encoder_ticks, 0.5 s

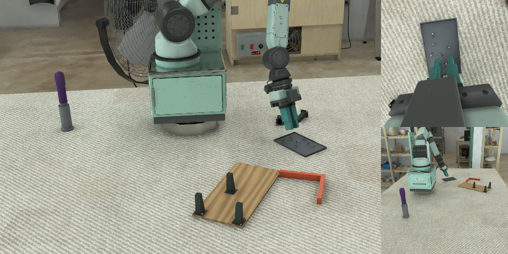R joints -100 55 -30 131 -18 -18 67, 175 333 60, 34 20 -92, 58 -81 4, 15. Camera 1819 -7 840, -91 0 -42, 3 100 -4
907,2677,1706,3542,1839,1848,2809,15

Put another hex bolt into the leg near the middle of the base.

984,2656,1726,3545,1624,1789,2697,13
